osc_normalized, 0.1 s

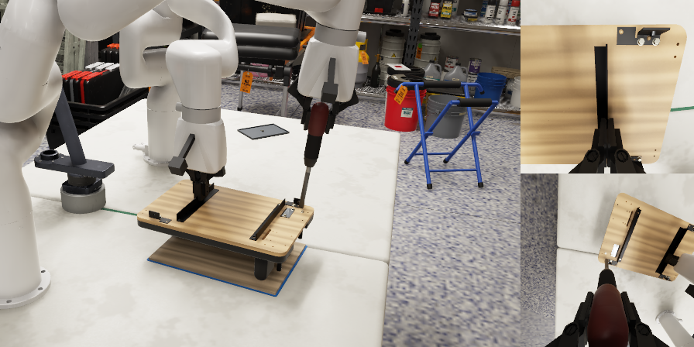R 537 -18 293, -11 3 -99, -97 -20 10, 34. L 315 -59 126, 0 0 -100, -99 12 0, 1. Camera 670 -1010 610, -22 89 -40, 96 26 5

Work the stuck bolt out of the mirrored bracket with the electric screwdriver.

[0.015, 0.005, -0.002, -0.004, 0.021, -0.002, 0.99, 0.000, -0.001, 0.000, 0.000, 0.000, 0.000, 1.00]
